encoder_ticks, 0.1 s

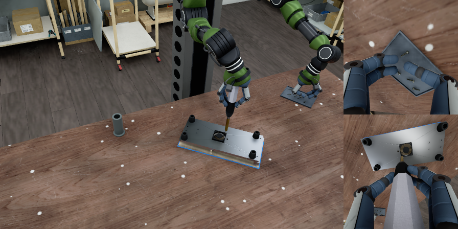R joints 25 7 102 33 -84 128, 524 -363 967, 1 1 -100, -86 -50 -1, 19, tips 0 -17 145, 12 20 146, -12 19 146. L joints -9 21 53 25 -88 60, 552 125 784, 12 17 -98, -57 -80 -21, 9, tips 0 14 129, 12 -13 131, -12 -12 131. Torso joints 743. Base. Camera 1071 -1044 1683, -59 44 -68, 59 81 2
2335,2122,3211,2420,1097,3507,19,0,-17,145,12,20,146,-12,19,146,1945,2288,2650,2332,1052,2726,9,0,14,129,12,-13,131,-12,-12,131,743,0,0,2048

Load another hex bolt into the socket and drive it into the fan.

2334,2122,3208,2420,1100,3506,4,0,11,131,12,-5,135,-12,-5,136,1945,2288,2651,2332,1052,2725,9,0,13,129,12,-12,131,-12,-12,131,743,0,0,2048
